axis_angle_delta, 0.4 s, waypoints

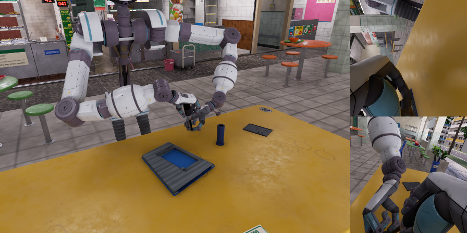R 487 197 934, -27 27 -92, 22 95 21, 24, tips 21 30 153, 34 73 154, 8 77 154. L 459 231 807, 60 -59 -54, 71 71 0, 0, tips 24 -50 133, 28 -66 135, 9 -55 81. Base. Camera 1529 -368 1458, -83 38 -42, 43 90 -3

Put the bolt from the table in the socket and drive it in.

right position: 0.2 0.0 0.0; rotation: -0.23 0.28 -0.93 16.0; gripper: 0.9; thumb: 0.4 3.0 -0.9; index: -0.3 -1.6 -0.7; middle: -0.1 -1.9 -1.0
left position: 0.0 0.0 0.0; thumb: 0.0 -0.4 -0.2; index: 0.0 0.3 -0.1; middle: 0.0 0.0 0.0
base: 0.0 0.0 0.0
